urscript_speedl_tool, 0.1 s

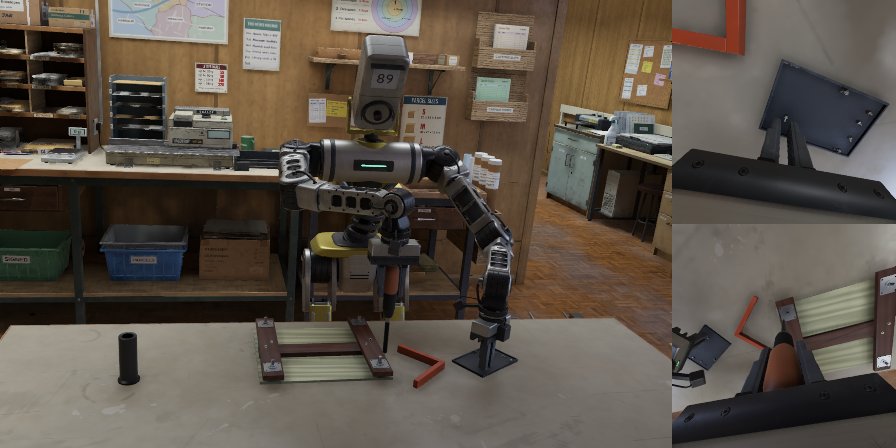R 161 546 1362, 1 100 0, -99 1 -14, 34. L 414 732 1395, 0 100 0, 67 0 75, 11. Base. Camera 1515, 2 28 96, 100 -6 0

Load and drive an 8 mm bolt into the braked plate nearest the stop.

speedl(in_tool([0.000, 0.001, 0.033, 0.00, 0.00, 0.00]), a=5) # right
rq_move(198) # right
speedl(in_tool([0.000, 0.004, 0.026, 0.00, 0.00, 0.00]), a=5) # left
rq_move(230) # left
set_base([0.000, 0.000, 0.00])
